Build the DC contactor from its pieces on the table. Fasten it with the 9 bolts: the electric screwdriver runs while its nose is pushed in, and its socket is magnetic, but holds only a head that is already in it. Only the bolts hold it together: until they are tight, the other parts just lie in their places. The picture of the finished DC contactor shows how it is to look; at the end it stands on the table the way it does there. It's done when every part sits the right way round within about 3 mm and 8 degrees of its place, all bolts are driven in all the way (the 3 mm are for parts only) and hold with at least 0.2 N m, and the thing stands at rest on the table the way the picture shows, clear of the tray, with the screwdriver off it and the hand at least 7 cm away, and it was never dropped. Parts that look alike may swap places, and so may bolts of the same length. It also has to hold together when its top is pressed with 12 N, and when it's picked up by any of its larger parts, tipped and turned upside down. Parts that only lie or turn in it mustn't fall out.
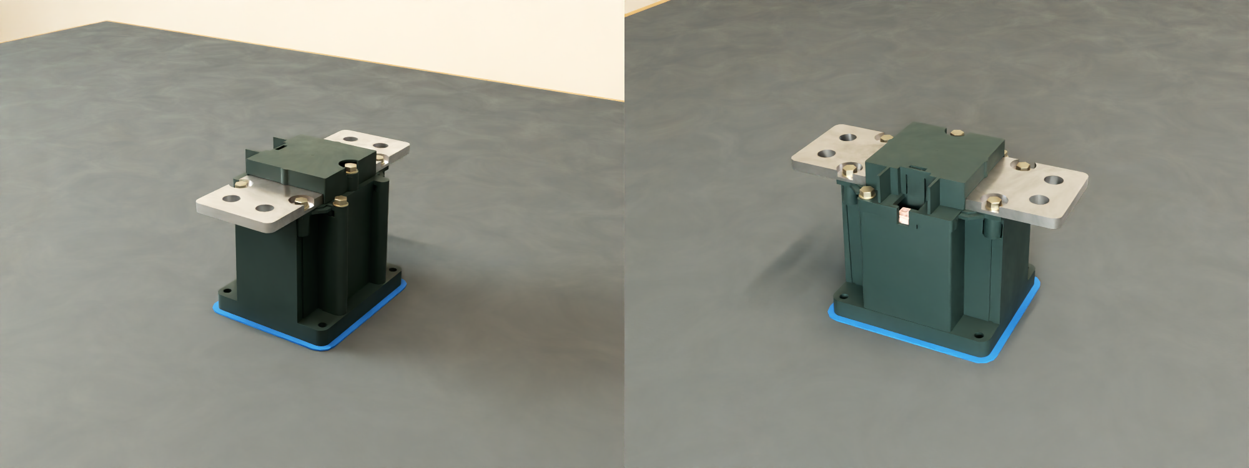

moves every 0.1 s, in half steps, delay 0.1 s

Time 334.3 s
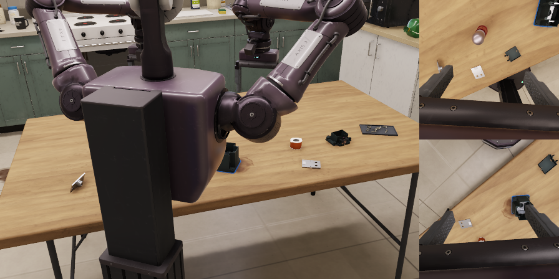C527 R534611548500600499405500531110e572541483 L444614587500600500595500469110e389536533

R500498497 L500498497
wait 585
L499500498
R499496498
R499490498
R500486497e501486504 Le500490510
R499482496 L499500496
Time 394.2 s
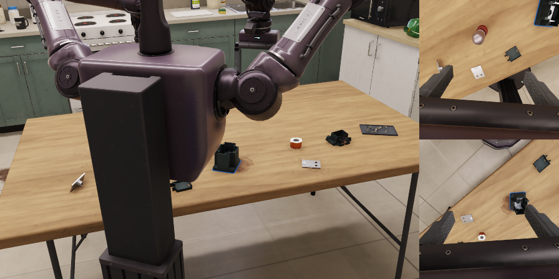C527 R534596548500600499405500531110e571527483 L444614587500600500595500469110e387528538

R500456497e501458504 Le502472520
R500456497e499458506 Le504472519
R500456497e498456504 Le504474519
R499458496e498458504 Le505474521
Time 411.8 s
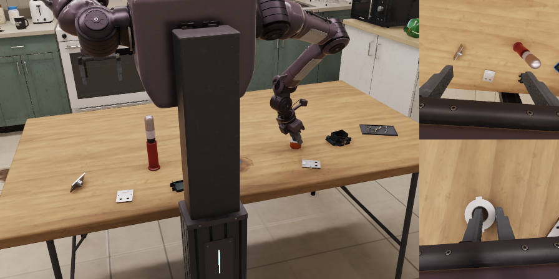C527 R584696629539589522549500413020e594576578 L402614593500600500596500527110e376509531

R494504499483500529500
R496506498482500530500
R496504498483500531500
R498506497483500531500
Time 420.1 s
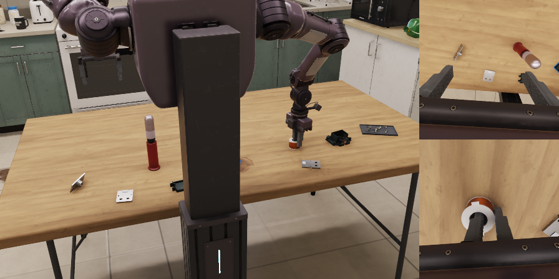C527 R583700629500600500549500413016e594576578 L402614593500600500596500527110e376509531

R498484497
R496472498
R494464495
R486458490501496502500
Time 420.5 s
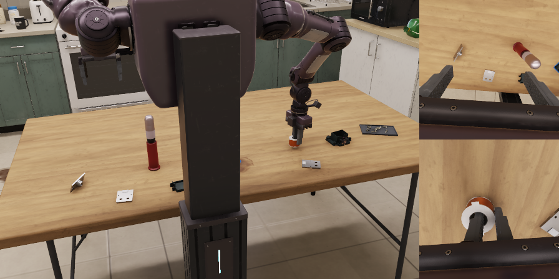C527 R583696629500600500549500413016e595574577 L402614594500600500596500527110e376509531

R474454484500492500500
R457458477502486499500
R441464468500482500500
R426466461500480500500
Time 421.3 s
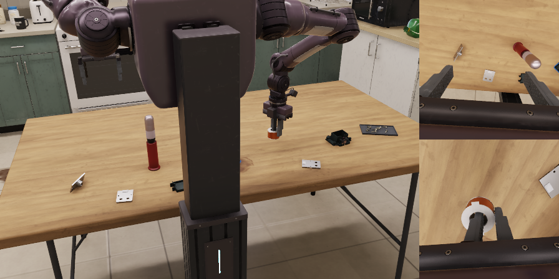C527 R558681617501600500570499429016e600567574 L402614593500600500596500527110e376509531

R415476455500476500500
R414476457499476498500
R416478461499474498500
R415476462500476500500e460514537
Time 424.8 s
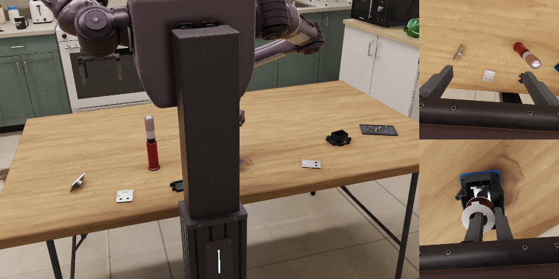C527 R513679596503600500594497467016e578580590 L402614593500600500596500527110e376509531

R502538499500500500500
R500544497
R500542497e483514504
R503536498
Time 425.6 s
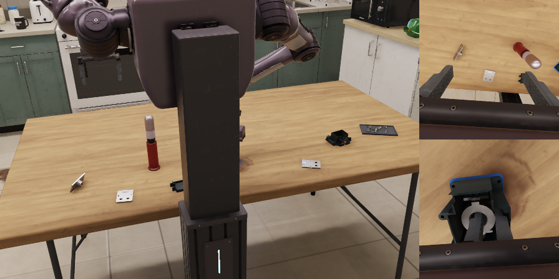C527 R513695596503600499595497468016e575585590 L402614593500600500596500527110e376510530

hold
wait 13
R500500497
R502504496
R500508497
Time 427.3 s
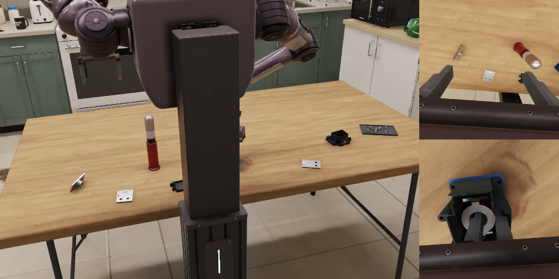C527 R513695596503600499595497468016e575586590 L402614593500600500596500527110e376510530

R500508497
R500506497
hold
hold
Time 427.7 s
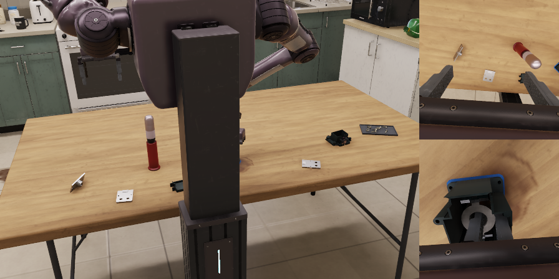C527 R513697596503600499595497468016e574587589 L402614593500600500596500527110e376510530

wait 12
R500500497500500500514
R500500497500500500503
hold
hold
hold
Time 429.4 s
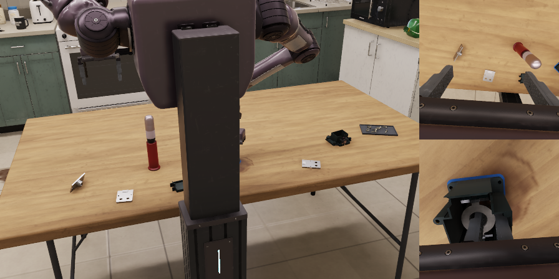C527 R513697596503600500595497467019e574587589 L402614593500600500596500527110e376510530

hold
hold
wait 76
L499498498
L489496498
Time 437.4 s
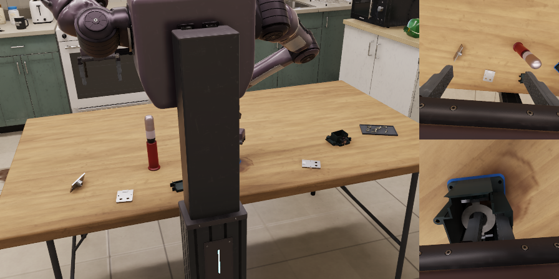C527 R513697595503600499595497468019e574587589 L401614593500600500596500527110e376510530

L477492499503502500500
L467488498504504499500
L456486497504504499500
L446484496506506501500
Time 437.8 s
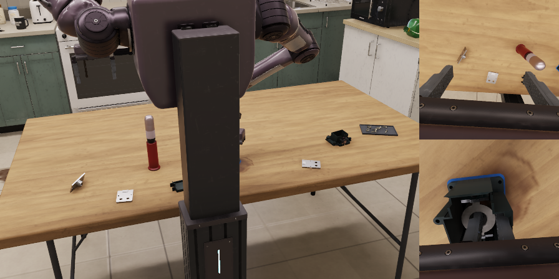C527 R513697595503600499595497468019e574587589 L395612594501600502597499525110e374510527

L438482495507506500500e491496470
R502498499 L430482490507506500500
L424482485509510499500
L420484480509512499500
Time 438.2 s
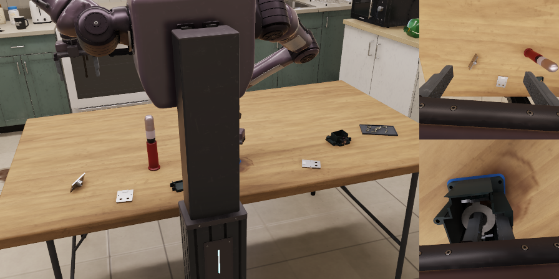C527 R513697595503600499595497468019e574587589 L381609593502600507598497520110e371509519

L418488474510512498500
L418492467510514498500e484516445
L420500463513516498500
L427508458514520495500
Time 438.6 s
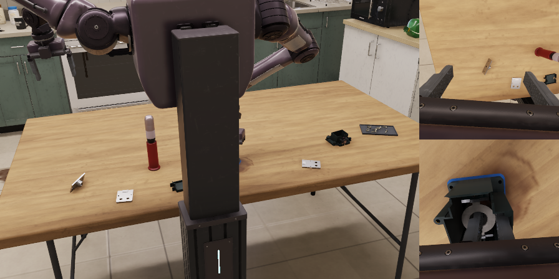C527 R513697595503600499595497468019e574587589 L362607587505599515599493509110e366513506

L434518454514522495500
L440530452514524495500
L451544451515526494500e484554455
L466558451514528492500e484564460
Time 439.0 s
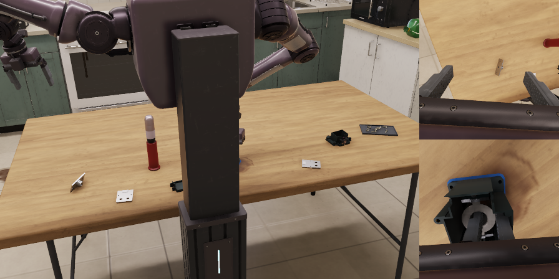C527 R513697595503600499595497468019e574587589 L347613577514596525599488490110e362522492

L481570452513530491500e485568469
L498576455512528489500e487568478
L511580460512528489500e490568485
L524586464511528488500e491570494
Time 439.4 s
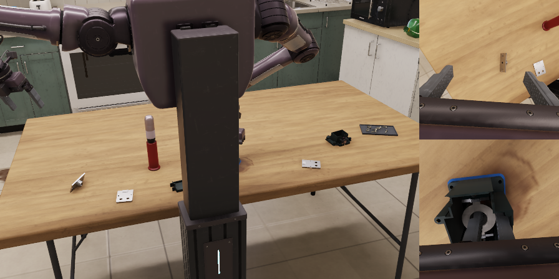C527 R513697595503600499595497468019e574586589 L343629568528591530593482467110e359537485

L534586469509528489500e492572503
L543582475509530489500
L552580483509534489500
L556580485509536491500e496564529
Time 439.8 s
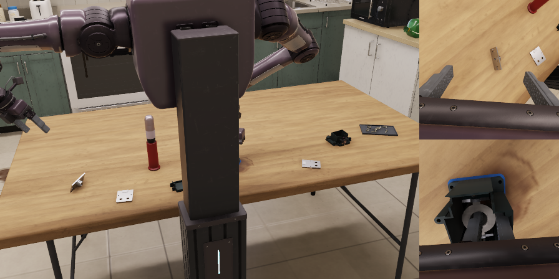C527 R513697596503600499595497468019e574587589 L350648562543585528581477445110e357551485

L559570493511538492500
L559560500513538494500e497546541
L559558498511540495500
L548546503513540498500e501534550
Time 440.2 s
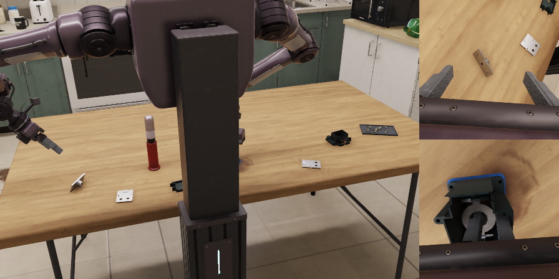C527 R513697595503600499595497468019e574587589 L363664561556580521559478423110e357563492

L546544500510540498500e502526555
L537534504512540499500
L529528504511540502500e503516554
L521520502509538503500
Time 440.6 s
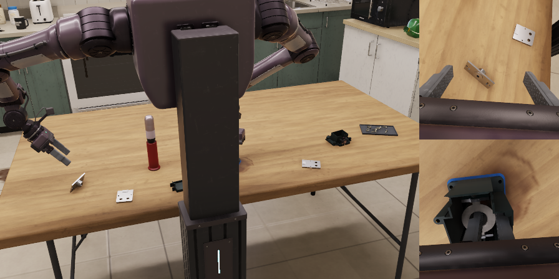C527 R513697595503600499595497468019e574587589 L371673562562578509532486406110e357570502

L513514505509536503500e506504554
L507512503509536503500
L499508506509532506500e506496547
L498504504507528507500
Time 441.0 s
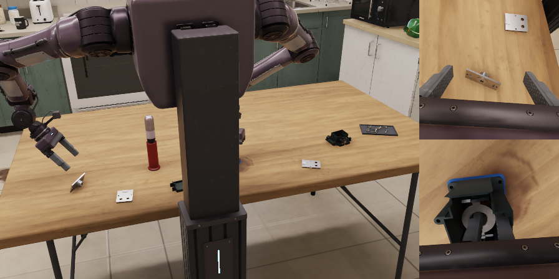C527 R513697596503600499595497468019e574587589 L373677563561579498504493400110e359570513

L493498505506526505500
L490498502506524505500e509494540
L489496505506520505500
L489496505503518505500
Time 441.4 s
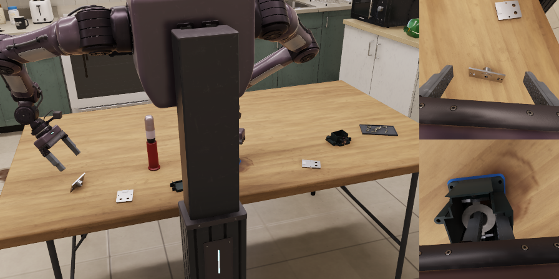C527 R513697596503600499595497468019e574586589 L371677564557582490485499401110e360569521

L492496503502514503500
L494496502502510503500
L497496500
L502496499501502502500
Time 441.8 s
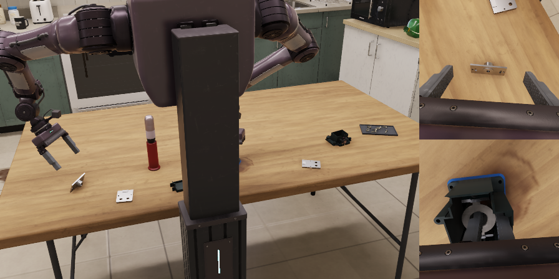C527 R513697595503600499595497468019e574586589 L368677565554583487476500403110e361568525

hold
hold
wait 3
L503500498500500500489
R502496499 L502508499
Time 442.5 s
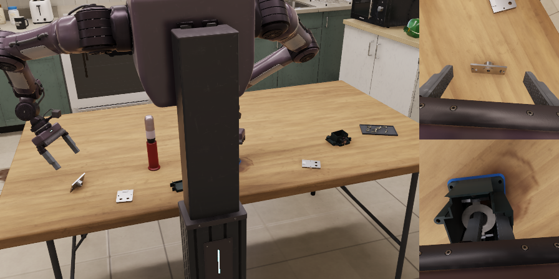C527 R513697595503600499595497468019e574586589 L368677565553584487475500403110e361567525

R502492499 L502518499
R502486499 L505530497
R502478499 L507542495e513522522
R499464498 L509550496
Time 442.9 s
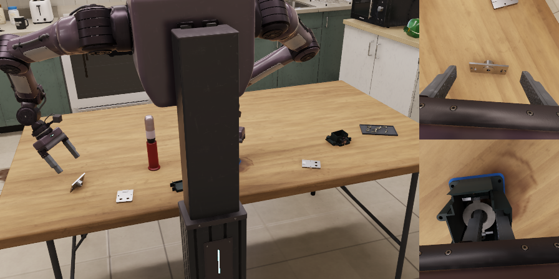C527 R513695595503600499595497467019e574585589 L369682565554583487475500403099e362570527

R499454498 L510552498
R499450498 L510546498
R500452497 L509534496
R502464499 L506522498
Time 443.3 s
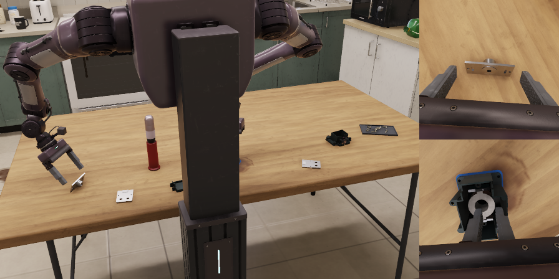C527 R512685595503600500595497468019e577582590 L370693565554583486475500403099e366577531

R500480500 L503512498
R502492499
L503500498
hold
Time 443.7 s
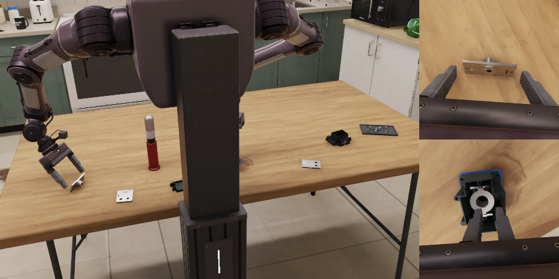C527 R512681596503600499595497468019e578580590 L371696565553583487475500403099e368580533

L503498498498500501500
hold
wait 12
L503500498
L506502498
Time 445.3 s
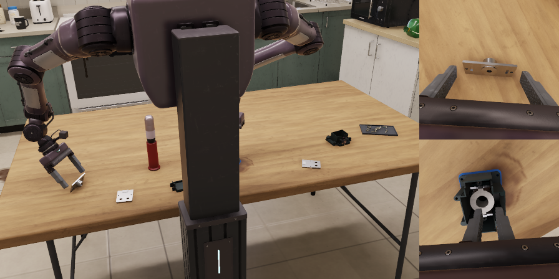C527 R512681596503600499595497468019e578580590 L371696565553584486475500403099e368580533

L508504497
L509504496
L509504496
L507504495
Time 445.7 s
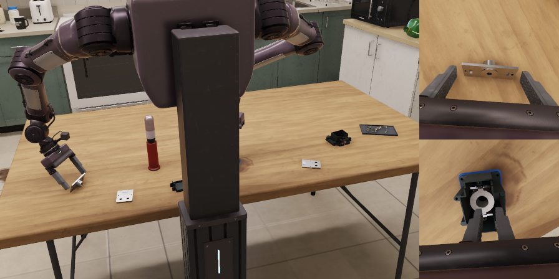C527 R512681596503600499595497468019e578580590 L372698564553584486475500403099e368581533

L508506497
L508506497
L508506497
L505506497
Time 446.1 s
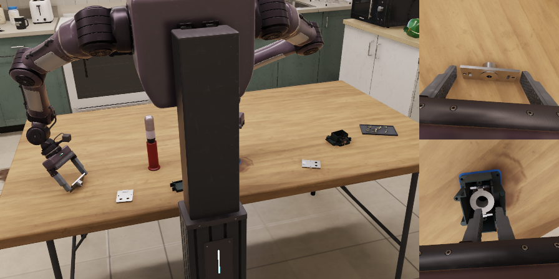C527 R512681596503600499595497468019e578580590 L373699564553584486475499403099e369582533

L505504497
hold
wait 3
L502498499500500500460
L502498499500500500460
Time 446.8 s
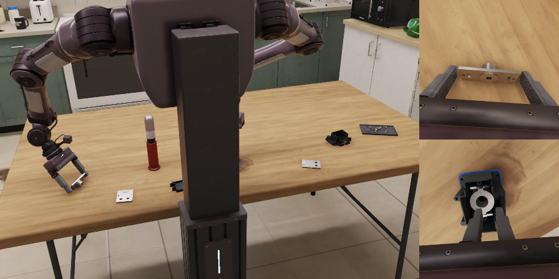C527 R512681596503600499595497468019e578580590 L374700564553584486475500403099e369583533

L503498498501500502460
hold
L502496499500500500460
L502496499500500500490
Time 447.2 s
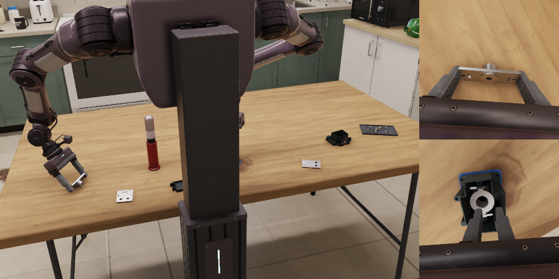C527 R512681596503600499595497468019e578580590 L374700564553584486475500403085e369582532

L502498499500500500490
L502498499500498500490
hold
L503496498500500500500
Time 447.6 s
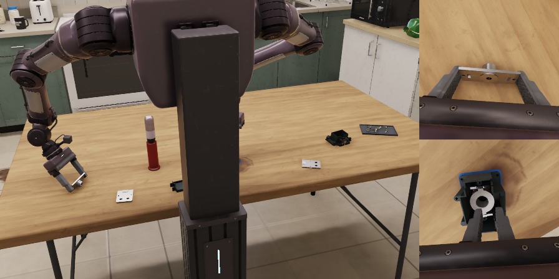C527 R512681596503600499595497468019e578580590 L374700564553584486476500403085e369583533

hold
hold
L500498497
hold
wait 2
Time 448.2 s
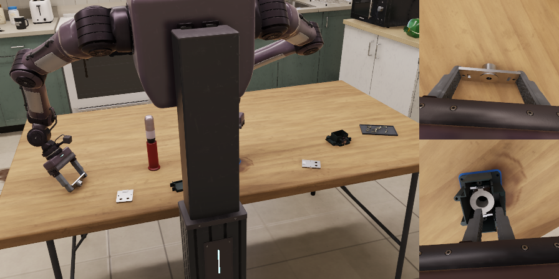C527 R512681596503600499595497468019e578580590 L374700564553584486476500403085e369583532

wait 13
L502492499
L502488499
L503480498507504503500
L506474498512508506500
L505468497522514511500
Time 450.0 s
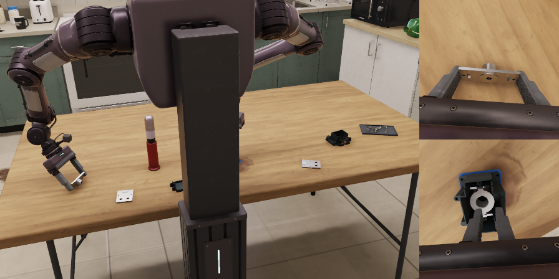C527 R512681596503600499595497468019e578580590 L374698564552584487474501403085e367580530

L505466497531520517500
L502470499540526523500
L503476500545534530500
L503482500546536534500
